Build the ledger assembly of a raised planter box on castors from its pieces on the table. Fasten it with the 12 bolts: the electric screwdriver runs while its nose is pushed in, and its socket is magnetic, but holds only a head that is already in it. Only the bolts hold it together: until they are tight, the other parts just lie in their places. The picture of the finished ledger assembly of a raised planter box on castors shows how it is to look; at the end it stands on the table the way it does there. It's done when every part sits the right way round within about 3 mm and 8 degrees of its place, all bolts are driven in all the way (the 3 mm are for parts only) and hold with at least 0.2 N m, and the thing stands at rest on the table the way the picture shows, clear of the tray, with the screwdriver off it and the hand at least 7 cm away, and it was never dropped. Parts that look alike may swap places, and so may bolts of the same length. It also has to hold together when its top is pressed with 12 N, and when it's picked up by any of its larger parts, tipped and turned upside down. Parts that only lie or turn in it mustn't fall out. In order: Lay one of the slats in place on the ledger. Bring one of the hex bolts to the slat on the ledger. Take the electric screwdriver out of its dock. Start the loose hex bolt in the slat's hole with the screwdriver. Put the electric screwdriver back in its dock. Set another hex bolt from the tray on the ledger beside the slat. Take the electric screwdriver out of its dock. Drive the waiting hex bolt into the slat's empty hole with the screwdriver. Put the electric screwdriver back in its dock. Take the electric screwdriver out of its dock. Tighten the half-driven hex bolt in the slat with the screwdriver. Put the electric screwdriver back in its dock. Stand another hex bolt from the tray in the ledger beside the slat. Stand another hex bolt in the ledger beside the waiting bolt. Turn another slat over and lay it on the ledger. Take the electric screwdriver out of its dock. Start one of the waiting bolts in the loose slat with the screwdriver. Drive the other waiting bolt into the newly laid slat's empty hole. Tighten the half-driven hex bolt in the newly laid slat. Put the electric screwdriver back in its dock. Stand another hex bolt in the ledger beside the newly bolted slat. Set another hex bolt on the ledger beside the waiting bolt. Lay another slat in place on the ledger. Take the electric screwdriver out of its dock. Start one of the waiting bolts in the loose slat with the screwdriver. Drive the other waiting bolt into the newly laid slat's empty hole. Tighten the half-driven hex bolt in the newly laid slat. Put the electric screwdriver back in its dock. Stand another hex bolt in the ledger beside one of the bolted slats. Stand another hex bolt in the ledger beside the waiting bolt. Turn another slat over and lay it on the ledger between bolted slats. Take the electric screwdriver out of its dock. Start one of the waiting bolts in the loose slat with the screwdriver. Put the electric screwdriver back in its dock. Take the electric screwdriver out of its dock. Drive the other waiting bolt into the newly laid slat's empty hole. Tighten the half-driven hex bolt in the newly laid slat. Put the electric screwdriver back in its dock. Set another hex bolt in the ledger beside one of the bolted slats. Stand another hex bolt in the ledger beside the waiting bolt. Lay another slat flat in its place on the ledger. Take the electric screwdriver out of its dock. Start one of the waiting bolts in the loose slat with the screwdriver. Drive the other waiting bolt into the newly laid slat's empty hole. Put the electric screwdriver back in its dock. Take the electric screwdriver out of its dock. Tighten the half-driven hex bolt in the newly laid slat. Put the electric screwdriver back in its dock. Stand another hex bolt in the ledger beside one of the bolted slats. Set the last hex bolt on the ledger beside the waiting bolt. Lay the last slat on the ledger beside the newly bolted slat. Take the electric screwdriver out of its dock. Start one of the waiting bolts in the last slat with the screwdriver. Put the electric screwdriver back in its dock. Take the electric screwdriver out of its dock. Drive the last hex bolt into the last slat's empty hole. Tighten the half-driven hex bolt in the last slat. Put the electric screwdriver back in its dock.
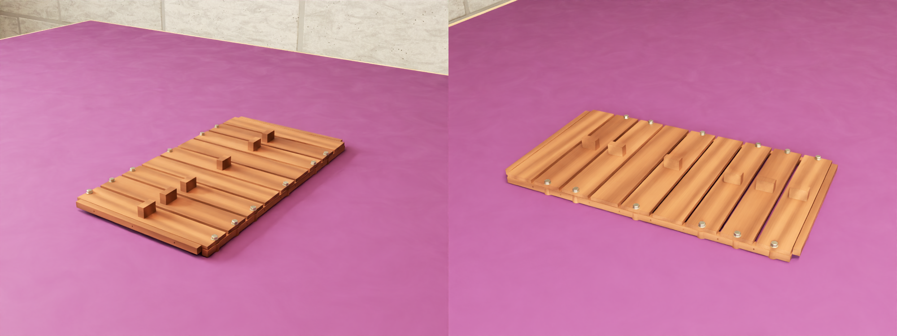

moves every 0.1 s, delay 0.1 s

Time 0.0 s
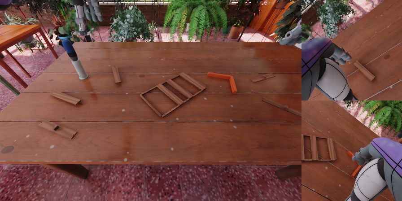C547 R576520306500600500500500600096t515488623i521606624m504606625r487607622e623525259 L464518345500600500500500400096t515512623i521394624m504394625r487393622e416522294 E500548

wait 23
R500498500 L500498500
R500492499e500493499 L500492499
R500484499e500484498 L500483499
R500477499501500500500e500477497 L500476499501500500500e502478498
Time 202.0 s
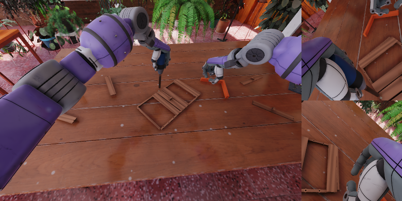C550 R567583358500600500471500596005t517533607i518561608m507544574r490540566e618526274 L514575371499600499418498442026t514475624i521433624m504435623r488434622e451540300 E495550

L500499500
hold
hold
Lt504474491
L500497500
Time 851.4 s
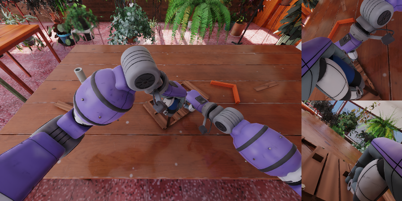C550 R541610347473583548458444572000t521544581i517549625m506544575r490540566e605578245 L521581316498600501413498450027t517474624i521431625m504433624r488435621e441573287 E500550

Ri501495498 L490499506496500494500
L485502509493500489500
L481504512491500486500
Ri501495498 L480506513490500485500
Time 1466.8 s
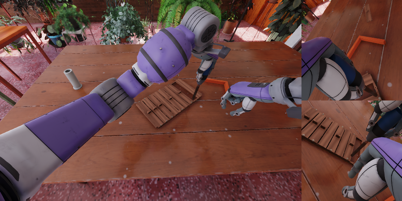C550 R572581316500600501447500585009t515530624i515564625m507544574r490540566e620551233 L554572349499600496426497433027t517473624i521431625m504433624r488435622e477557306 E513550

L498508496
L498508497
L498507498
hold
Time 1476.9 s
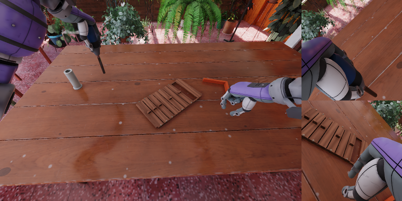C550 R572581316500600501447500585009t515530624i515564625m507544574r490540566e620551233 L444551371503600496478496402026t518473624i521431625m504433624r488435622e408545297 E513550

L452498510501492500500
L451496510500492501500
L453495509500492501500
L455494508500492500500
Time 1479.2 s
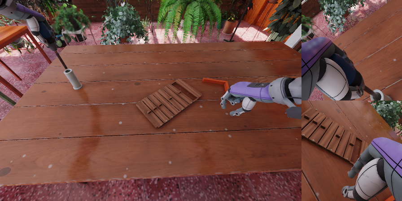C550 R572581316500600500447500585009t515530624i515564625m507544574r490540566e620551233 L398551379503600497504497400026t518473624i521431625m504433624r488435622e399537292 E513550

L500505499
L499504499
L499504500e496500496
L500504500
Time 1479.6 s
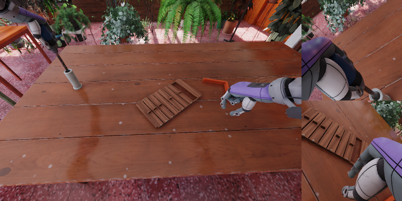C550 R572581316500600500447500585009t515530624i515564625m507544574r490540566e620551233 L398554379503600497504497400026t518473624i521431625m504433624r488435622e398539291 E513550

L500504499
L501504500
L500504500
L500502500
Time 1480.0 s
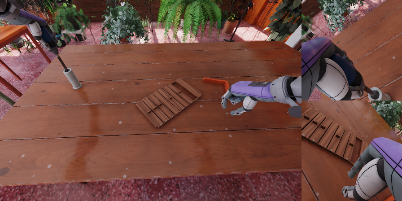C550 R572580316500600501447500585009t515530624i515564625m507544574r490540566e620551233 L397555378503600497504497400026t518473624i521431625m504433624r488435622e397538289 E513550

L500500500
hold
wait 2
L501503500
L501510500
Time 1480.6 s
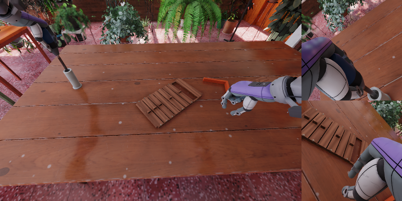C550 R572580316500600500447500585009t515530624i515564625m507544574r490540566e620551233 L397556379503600497504497400026t518473624i521431625m504433624r488435622e397539289 E513550

L500518500
L500522500
L500523500
L500524500
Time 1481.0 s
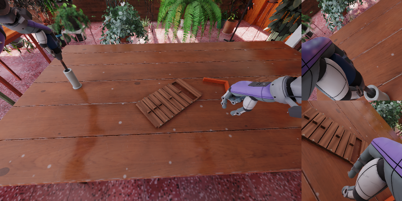C550 R572580316500600500447500585009t515530624i515564625m507544574r490540566e620551233 L398563379503600497504497400026t518473624i521431625m504433624r488435622e396541287 E513550

L500523500
L500518500
L500512500
L500505500
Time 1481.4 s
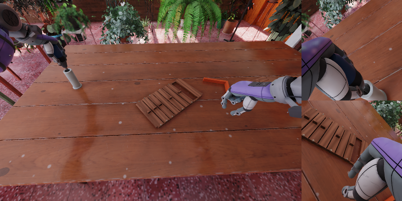C550 R572580316500600500447500585009t515530624i515564625m507544574r490540566e620551233 L398572379503600497504496400026t518473624i521431625m504433624r488435622e396545285 E513550

hold
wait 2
L500499500
L500501500
L500504499500499499500
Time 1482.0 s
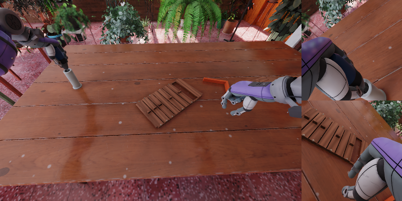C550 R572580316500600500447500585009t515530624i515564625m507544574r490540566e620551233 L398575379503600497504497400026t518473624i521431625m504433624r488435622e396546285 E513550

L500505499
L500504500500500500500
L500504500
L500504500
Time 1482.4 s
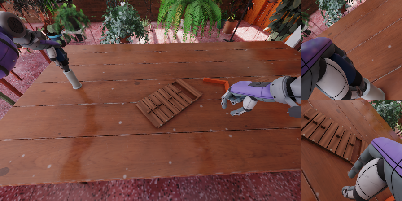C550 R572580316500600500447500585009t515530624i515564625m507544574r490540566e620551233 L398577379504600497505496400026t518473624i521431625m504433624r488435622e396547285 E513550

L500504500
L500505500
L500498500
hold
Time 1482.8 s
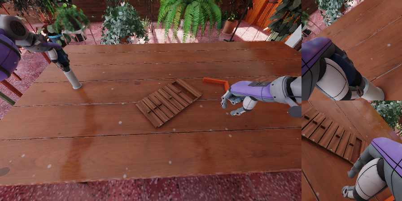C550 R572580316500600501447500585009t515530624i515564625m507544574r490540566e620551233 L398579379504600496505496400026t518473624i521431625m504433624r488435622e396547284 E513550

hold
L500499500
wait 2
L500500500t502471490i499517495m501507498
Lt501487497i499507498m500503499
Lt500501500i500499500m500499500
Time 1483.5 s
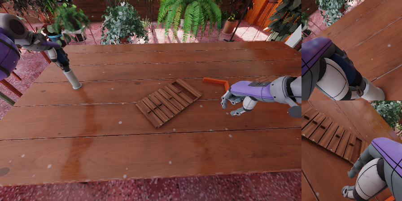C550 R572580316500600501447500585009t515530624i515564625m507544574r490540566e620551233 L398578379504600497505496400027t518474624i521431625m504433624r488435622e396547284 E513550

Lr500499500
Lt500501499i500498500m500498500r500497500
Lt500501499i500498500m500498500r500496500
Lt500503500i500496500m500495500r500494500
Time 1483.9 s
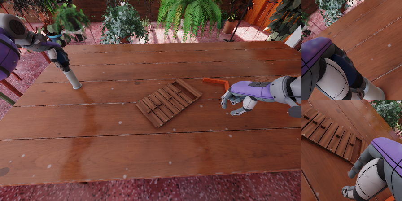C550 R572580316500600500447500585009t515530624i515564625m507544574r490540566e620551233 L398578379504600497505496400033t518478624i521429625m504431624r488433622e396547284 E513550

Lt498510500i500491500m500490500r500488500
Lt497510500r500489500
Lt498506500i500496500m500495501
Lt499501500
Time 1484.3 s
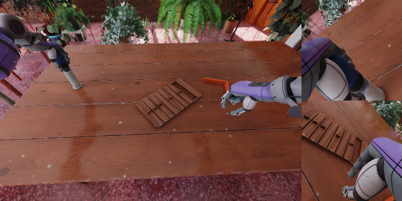C550 R572580316500600501447500585009t515530624i515564625m507544574r490540566e620551233 L398578379504600497505497400051t516487624i521420625m504422625r488421622e396547284 E513550

Lt499503500i500497500m500496500r500495500
Lr500496500
hold
hold
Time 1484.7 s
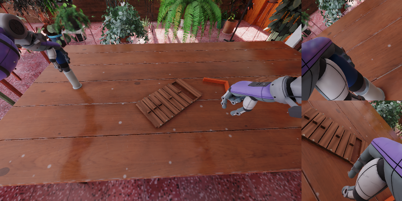C550 R572580316500600500447500585009t515530624i515564625m507544574r490540566e620551233 L398578379504600497505496400056t515489624i521418625m504418625r488417622e396547284 E513550

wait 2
L500492499
L500483499
L500471499
L500463498
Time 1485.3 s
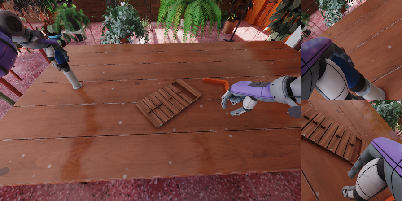C550 R572580316500600500447500585009t515530624i515564625m507544574r490540566e620551233 L398574379504600497505497400058t515490624i521417625m504417625r488416622e396546285 E513550

L500459499
L500460500
L500468501
L500476501
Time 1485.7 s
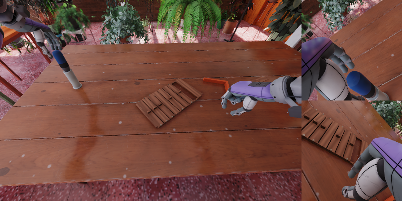C550 R572580316500600500447500585009t515530624i515564625m507544574r490540566e620551233 L398558378504600497505497400058t515490624i521417625m504417625r488416622e397540289 E513550

L500488501
L500495501
hold
hold
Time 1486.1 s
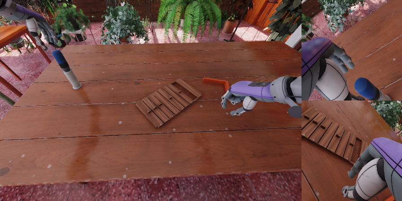C550 R572580316500600501447500585009t515530624i515564625m507544574r490540566e620551233 L398552379504600497505496400058t515490624i521417625m504417625r488416622e398537291 E513550

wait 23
Rt500499500i500502500
Rt500492502i499510502
Rt500478503i499524502
Rt500467500i500534499
Rt500467497i501530496
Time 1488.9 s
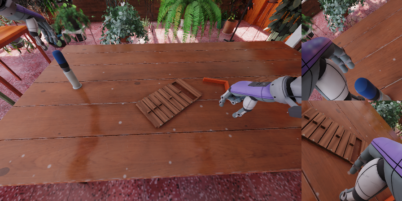C550 R572580316500600501447500585032t515515627i514581628m507544574r490540566e620551233 L398551379504600497505496400058t515490624i521417625m504417625r488416622e398537291 E513550

Ri501518496
hold
hold
hold
hold
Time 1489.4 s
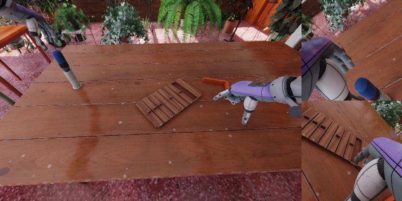C550 R572580316500600501447500585071t515489623i515605624m507544574r490540566e620551233 L398551379504600497505496400058t515490624i521417625m504417625r488416622e398537291 E513550

R500499500t500501501i500492502
R503494501t500507501i500486502
R508490503500501500500t500512501i500483496
R520496507501503500500t500514501i500488492
R532505512501505501500i500490486
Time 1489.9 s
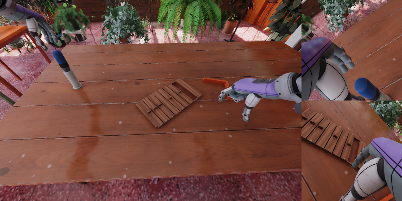C550 R574577317500600501448499585055t515496624i515588623m507544574r490540566e621550233 L398552379504600497505496400058t515490624i521417625m504417625r488416622e398537291 E513550

R540511516501506501500i501489487
R541512517502506501500t500501497i501489491
R543513518502506500500t500505493i501490496
R545513519502507500500t501511485i501491499
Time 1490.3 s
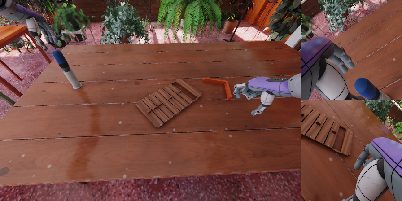C550 R591582324498600503455497589039t515505624i516574608m507544574r490540566e621550231 L398551379504600497505496400058t515490624i521417625m504417625r488416622e398537291 E513550

R544513518502507500500t501511484i502488500
R543512517502506500500t501509488i501495500
R541512516502506500500t501509495i501495500
R541512516502507500500t501510499
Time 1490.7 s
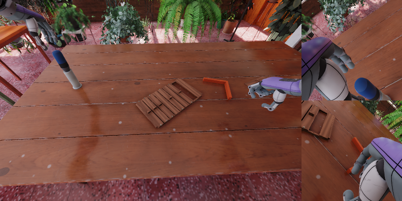C550 R608587330498600505463495593021t516517608i518563608m507544574r490540566e620552234 L398551379504600497505496400058t515490624i521417625m504417625r488416622e398537291 E513550

R540512515502506500500t501510500
R538511515502506500500t501510500
R530510513501505500500t500499499i500497499r500500499
R522507510501503499500t499498499i500496499m500500497r500500497
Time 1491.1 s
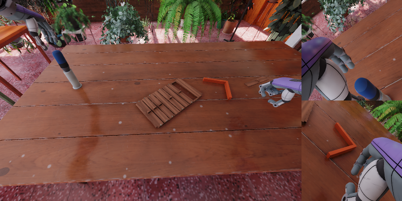C550 R627592338497600508472492596007t518530607i518562608m507544574r490540566e617553240 L398551379504600497505496400058t515490624i521417625m504417625r488416622e398537291 E513550

R512503505501502499500t499498499i500497499
Rm500500497r500500497
Rt500501500m500500497r500500497
R500500500m500500497
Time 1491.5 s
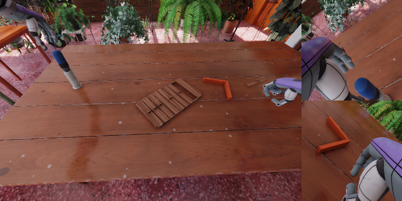C550 R631594340498600509474491596008t517528606i518558607m507544571r490540563e616553244 L398551379504600497505496400058t515490624i521417625m504417625r488416622e398537291 E513550

Rt500501500m500500497r500501498
Rm500500497r500501498
B500498501
Rt501501500 B501495501
B501492502
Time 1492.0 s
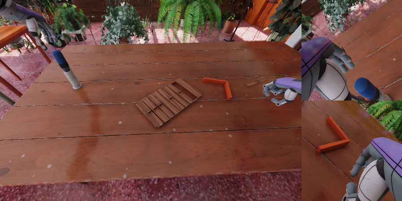C550 R631594340498600509475491596007t517529606i518558607m507544566r490542559e616553244 L398552379504600497505496400058t515490624i521417625m504417625r488416622e398537291 E513550

B501489503
Rt500502501i500503501m499500506r500499506 B502487504
R500500500t500503500 B502485504
Rm500501505r500499506 B503482505
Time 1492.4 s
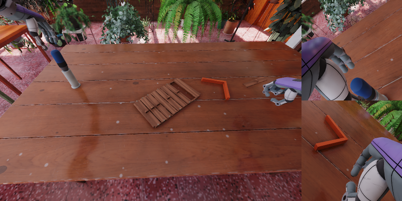C550 R631593340498600509475491596006t518531606i518559607m507544567r490541560e616553244 L398552379504600497505496400058t515490624i521417625m504417625r488416622e398537291 E513550

Rt500501500m500500502 B503480506
Rm500500502 B503477506
B503476506
Rm500500502 B504473507
